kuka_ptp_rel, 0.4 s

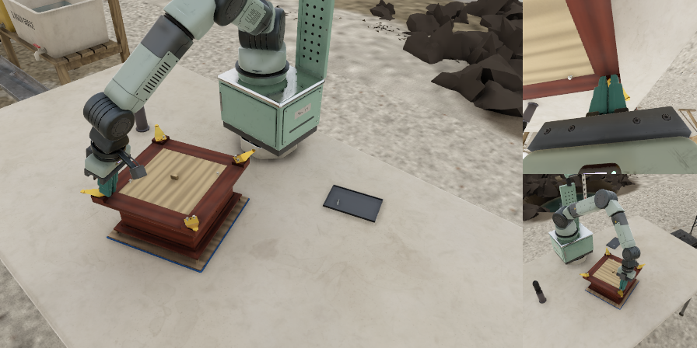R joints -30 54 -31 85 11 44 73, 573 9 934, 10 -28 -95, 94 34 -1, 6. Camera 862 762 1583, -56 -52 -64, -68 73 0

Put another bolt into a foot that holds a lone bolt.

PTP_REL {A1 0.09, A2 0.58, A3 0.18, A4 -0.10, A5 0.16, A6 -0.45, A7 0.09}
GRIP(0.2)
